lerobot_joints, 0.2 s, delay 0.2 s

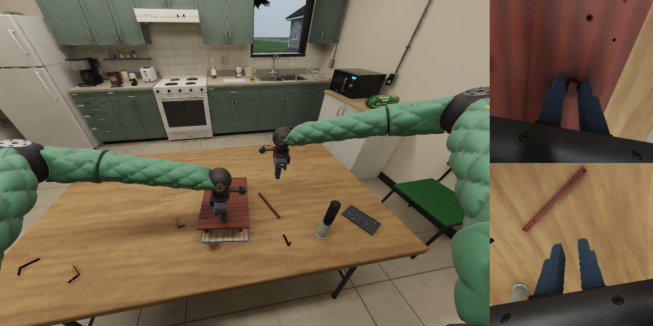R joints 105 48 -123 106 -86 67 -26, 760 -278 947, 0 0 -100, 98 -18 0, 17. L joints 89 29 -110 117 -101 73 -7, 608 1 882, 0 0 -100, -99 12 0, 17. Torso joints 726. Base. Camera 151 -17 1499, 79 -13 -60, -16 -99 0
{"right_j1.pos": 105.0, "right_j2.pos": 48.3, "right_j3.pos": -122.5, "right_j4.pos": 105.7, "right_j5.pos": -86.3, "right_j6.pos": 66.7, "right_j7.pos": -25.8, "right_grip.pos": 15, "left_j1.pos": 88.8, "left_j2.pos": 29.3, "left_j3.pos": -109.7, "left_j4.pos": 117.1, "left_j5.pos": -100.9, "left_j6.pos": 72.8, "left_j7.pos": -7.4, "left_grip.pos": 16, "t1.pos": 725.7, "forward.pos": 0.0, "left.pos": 0.0, "turn_left.pos": 0.0}

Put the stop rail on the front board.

{"right_j1.pos": 103.0, "right_j2.pos": 47.0, "right_j3.pos": -124.1, "right_j4.pos": 106.7, "right_j5.pos": -88.5, "right_j6.pos": 63.7, "right_j7.pos": -0.8, "right_grip.pos": 22, "left_j1.pos": 91.5, "left_j2.pos": 30.3, "left_j3.pos": -108.5, "left_j4.pos": 118.8, "left_j5.pos": -98.0, "left_j6.pos": 74.1, "left_j7.pos": -7.6, "left_grip.pos": 15, "t1.pos": 724.5, "forward.pos": 0.0, "left.pos": 0.0, "turn_left.pos": 0.0}
